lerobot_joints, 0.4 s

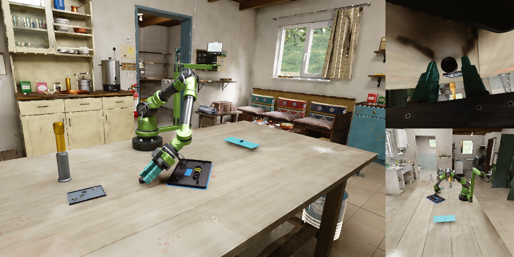R joints -27 52 -41 108 -39 44 108, 376 -201 23, -13 -73 -67, 99 -17 0, 37. Camera 1120 -569 438, -76 60 -25, 61 79 3
{"j1.pos": -26.6, "j2.pos": 51.8, "j3.pos": -41.2, "j4.pos": 108.2, "j5.pos": -38.8, "j6.pos": 43.7, "j7.pos": 108.1, "grip.pos": 39}

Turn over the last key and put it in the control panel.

{"j1.pos": -26.6, "j2.pos": 52.2, "j3.pos": -41.1, "j4.pos": 108.4, "j5.pos": -38.6, "j6.pos": 43.2, "j7.pos": 108.6, "grip.pos": 0}
